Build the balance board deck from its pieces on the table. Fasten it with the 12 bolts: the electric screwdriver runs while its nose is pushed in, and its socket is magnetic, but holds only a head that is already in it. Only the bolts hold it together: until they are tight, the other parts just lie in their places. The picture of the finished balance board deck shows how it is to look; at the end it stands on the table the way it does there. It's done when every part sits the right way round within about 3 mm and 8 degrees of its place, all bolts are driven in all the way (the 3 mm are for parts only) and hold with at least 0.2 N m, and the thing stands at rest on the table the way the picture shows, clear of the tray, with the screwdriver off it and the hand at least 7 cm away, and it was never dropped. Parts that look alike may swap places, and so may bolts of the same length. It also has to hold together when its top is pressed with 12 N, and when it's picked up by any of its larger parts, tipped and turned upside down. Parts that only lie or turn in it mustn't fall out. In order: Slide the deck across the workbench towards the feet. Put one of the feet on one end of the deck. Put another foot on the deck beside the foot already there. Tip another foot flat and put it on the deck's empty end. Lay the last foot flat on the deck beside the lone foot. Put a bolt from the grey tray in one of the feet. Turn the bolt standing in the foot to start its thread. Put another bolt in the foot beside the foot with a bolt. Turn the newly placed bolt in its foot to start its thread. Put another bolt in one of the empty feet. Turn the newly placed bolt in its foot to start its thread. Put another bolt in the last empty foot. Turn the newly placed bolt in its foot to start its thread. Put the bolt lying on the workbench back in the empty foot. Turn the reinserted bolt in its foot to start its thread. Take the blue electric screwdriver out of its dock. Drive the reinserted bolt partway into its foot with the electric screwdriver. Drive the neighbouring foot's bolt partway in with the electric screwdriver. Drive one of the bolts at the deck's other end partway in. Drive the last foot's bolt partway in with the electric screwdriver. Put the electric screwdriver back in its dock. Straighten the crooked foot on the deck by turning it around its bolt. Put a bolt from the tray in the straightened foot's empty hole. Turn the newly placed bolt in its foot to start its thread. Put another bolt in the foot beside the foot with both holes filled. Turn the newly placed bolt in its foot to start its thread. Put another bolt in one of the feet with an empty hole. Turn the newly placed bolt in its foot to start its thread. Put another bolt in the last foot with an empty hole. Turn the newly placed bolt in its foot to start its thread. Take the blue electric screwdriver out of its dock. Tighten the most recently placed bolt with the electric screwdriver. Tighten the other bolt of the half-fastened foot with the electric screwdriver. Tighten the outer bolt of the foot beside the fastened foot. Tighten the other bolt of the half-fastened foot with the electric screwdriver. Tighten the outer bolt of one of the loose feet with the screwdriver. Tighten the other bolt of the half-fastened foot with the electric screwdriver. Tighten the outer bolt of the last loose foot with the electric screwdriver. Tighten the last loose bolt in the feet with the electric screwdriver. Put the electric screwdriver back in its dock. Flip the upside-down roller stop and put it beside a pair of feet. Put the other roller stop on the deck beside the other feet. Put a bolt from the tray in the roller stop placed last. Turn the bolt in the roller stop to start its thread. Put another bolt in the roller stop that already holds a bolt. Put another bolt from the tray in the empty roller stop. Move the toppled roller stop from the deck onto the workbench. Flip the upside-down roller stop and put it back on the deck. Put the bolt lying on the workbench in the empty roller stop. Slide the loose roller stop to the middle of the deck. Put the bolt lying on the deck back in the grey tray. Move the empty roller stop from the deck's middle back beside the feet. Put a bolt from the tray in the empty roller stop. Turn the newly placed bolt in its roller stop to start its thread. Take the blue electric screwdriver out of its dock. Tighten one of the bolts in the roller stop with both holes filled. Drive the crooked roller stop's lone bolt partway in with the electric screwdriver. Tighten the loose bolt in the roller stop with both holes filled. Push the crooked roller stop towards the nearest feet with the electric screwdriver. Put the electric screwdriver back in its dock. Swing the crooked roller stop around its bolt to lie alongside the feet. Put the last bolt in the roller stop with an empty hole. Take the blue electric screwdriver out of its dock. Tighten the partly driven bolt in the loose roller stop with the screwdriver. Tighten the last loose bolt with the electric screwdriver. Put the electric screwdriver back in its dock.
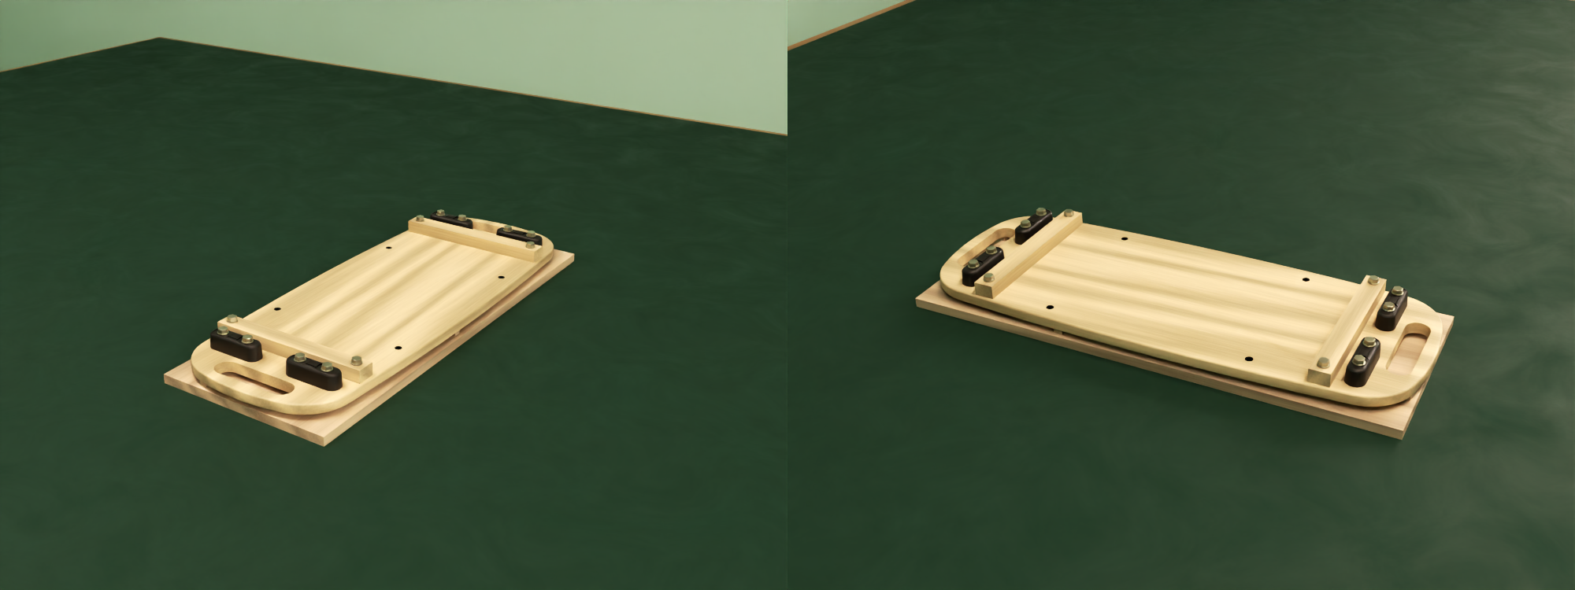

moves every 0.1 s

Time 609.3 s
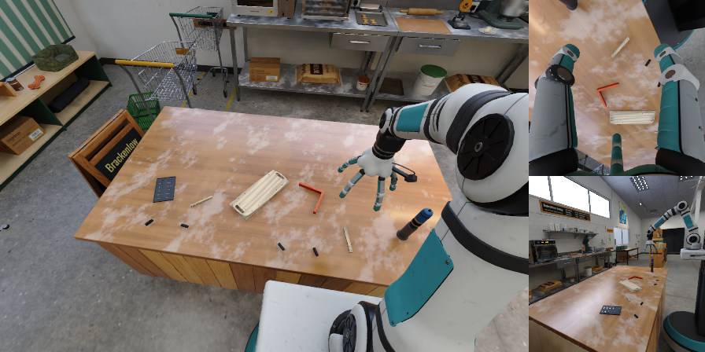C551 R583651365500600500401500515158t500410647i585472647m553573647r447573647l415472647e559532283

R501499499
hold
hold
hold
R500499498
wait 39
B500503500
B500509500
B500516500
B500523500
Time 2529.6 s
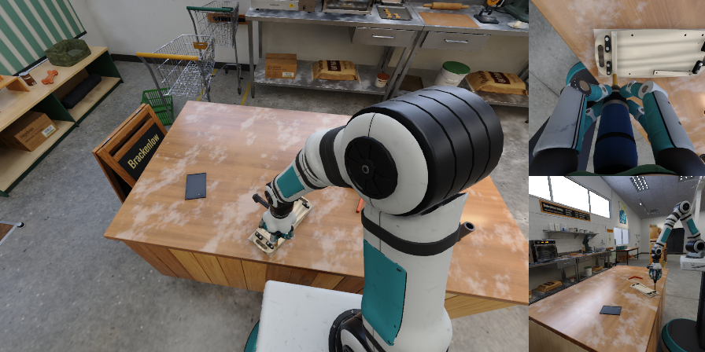C551 R512686338502600502600498491028t500474645i521492645m512515646r488517646l477492645e534536289

R502503498t498531479
Rt498531479l540508469
Rt498531480i464511472l540508470
R501503499t498531480
Rt498531480
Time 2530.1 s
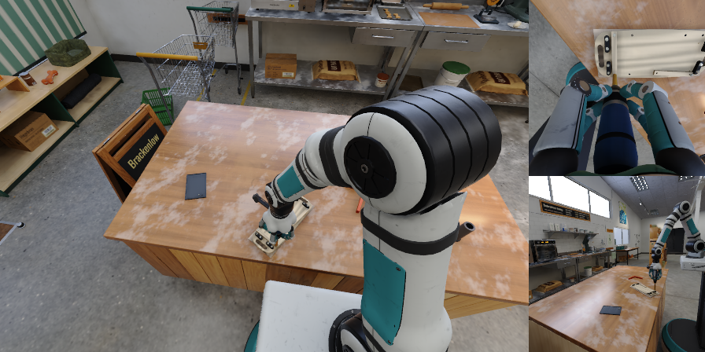C551 R512686339502600502600498491028t500474645i521492645m512515646r488517646l477492645e534536289

Rt498531480
Rt498531480
Rt498531480
Rt498531480
Rt498531480
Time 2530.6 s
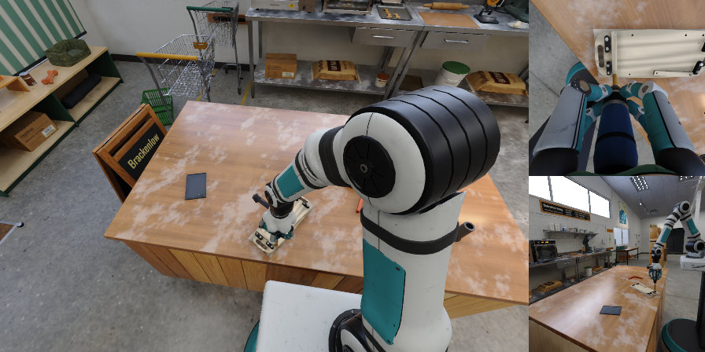C551 R512686339502600502600498491028t500474645i521491645m513515646r489517646l477493645e534536290

Rt498531480r519467471l540507469
Rt498531480i464514472m474473472l543504466
R501503499t498531480r516466472l541504469
Rt498531479m475472471l540505470
Rt499531479
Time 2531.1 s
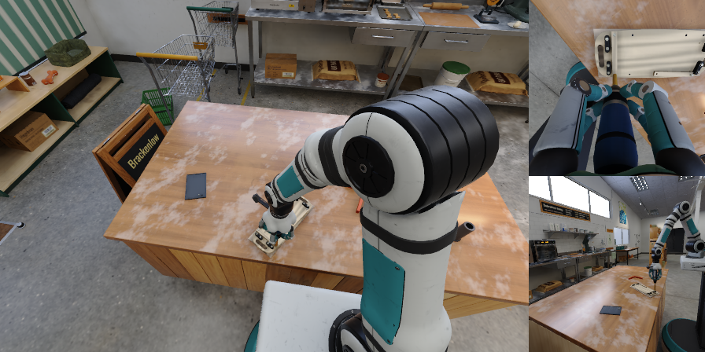C551 R512686339502600502600498491028t500474645i521492645m512515646r488516646l477492645e534536290

Rt499531479r518467471l540506470
R501503498t499531480
Rt499531480l540507470
Rt498531480
Rt498531479m479470471r521468471l539510470
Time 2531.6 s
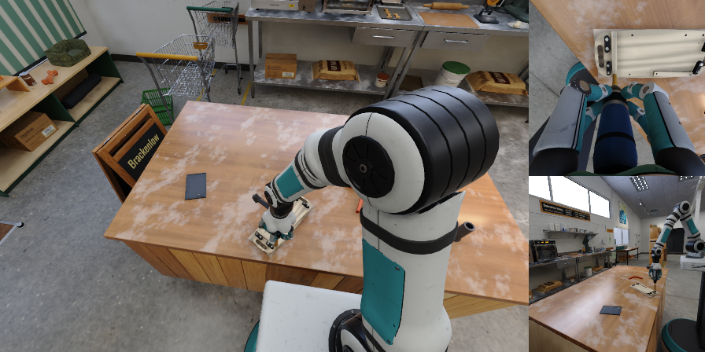C551 R512686339502600502600498491028t500474645i521494645m510517646r486515646l477490646e534536290

Rt498531480i464509472l539511470
Rt498531480
Rt498531480i463508472m480469472r522469471
Rt498531480l539511470
Rt498531480
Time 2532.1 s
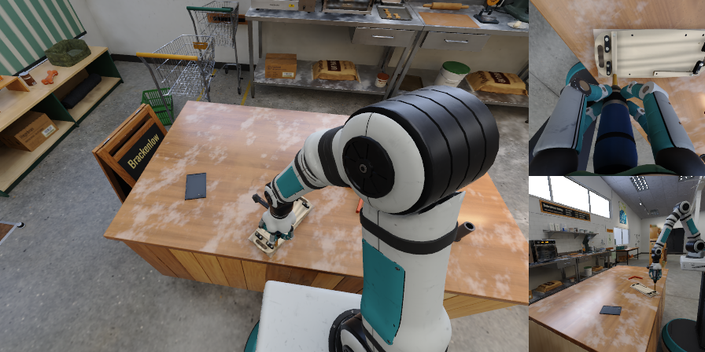C551 R512686339502600502600498491028t500474645i521494645m511516646r486516646l477491646e534536290

Rt498531479l539511470
Rt498531479i463508471
Rt498531480l539512470
Rt498531480
Rt498531480l539511470
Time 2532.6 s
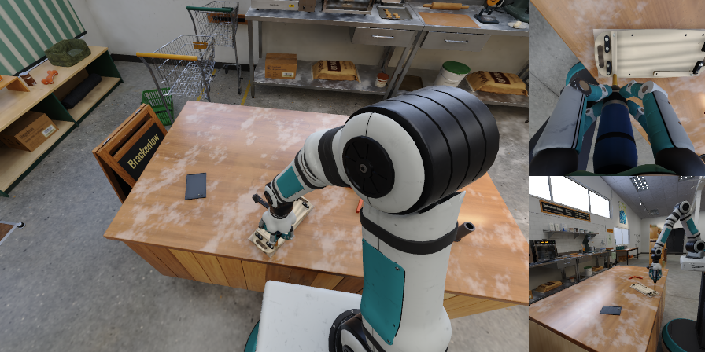C551 R512686339502600502600498491028t500474645i521492645m512515646r488517646l477492646e534536290

R501501498t498531479l540509469
R501498498t498531480
R503497501498500501500t498531480
R504497505494500502500t498531480
R506499511489500503500t498531479
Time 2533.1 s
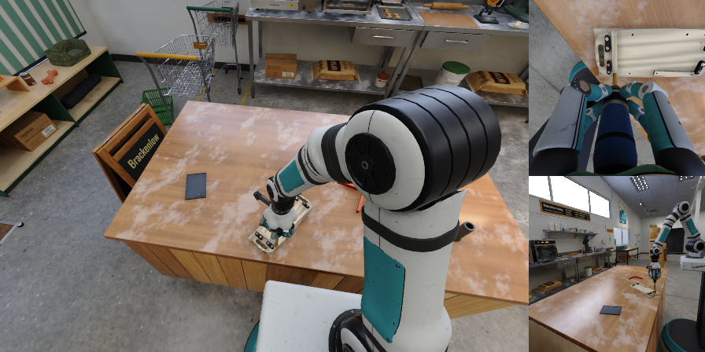C551 R513685340500600496600499490028t500474645i521492645m512515646r488517646l477492646e535536290

R507501516486500504500t498531479
R507501518484500505500t498531479
R507502519483500506500t498531480l540508470
R507503519483500505500t498531480i464510472l540508469
R506504518484500505500t498531480
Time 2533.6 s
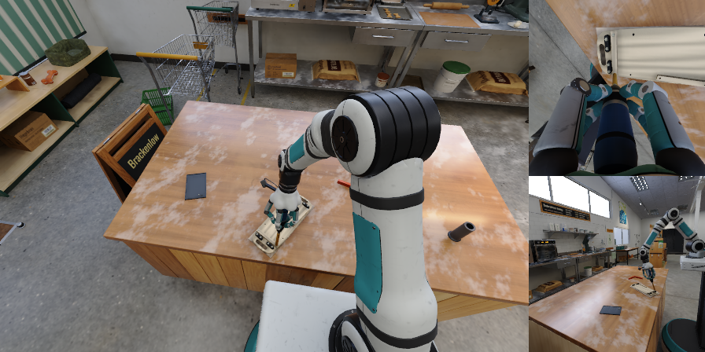C551 R516687349491594467599506490028t500474645i521492645m512515646r488517646l477492646e537546307

R504501512488500504500t498531480
R503496506494500502500t498531480
R502489501t498531480i464511472
R501484499500500500500t498531480
R501487499t498531480
